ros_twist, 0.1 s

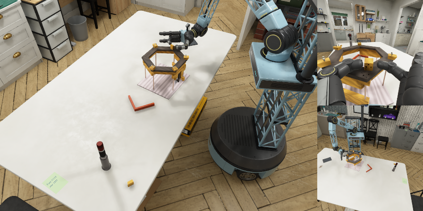R 674 -110 215, 64 77 -4, 77 -64 -1, 35, tips 0 -30 157, 30 122 159, 0 28 160, -30 125 157. Base. Camera 581 1306 1154, 9 -67 -73, -99 -13 0

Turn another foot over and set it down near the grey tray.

twist: {linear: {x: 0.001, y: 0.003, z: 0.047}, angular: {x: -0.62, y: 0.52, z: 0.00}}
gripper: {position: 0.036}
thumb: {thumb_x: 0.000, thumb_y: 0.000, thumb_z: 0.000}
index: {index_x: 0.000, index_y: 0.000, index_z: 0.000}
middle: {middle_x: 0.000, middle_y: 0.000, middle_z: 0.000}
ring: {ring_x: 0.000, ring_y: 0.000, ring_z: 0.000}
cmd_vel: {linear: {x: 0.000, y: 0.000}, angular: {z: 0.00}}
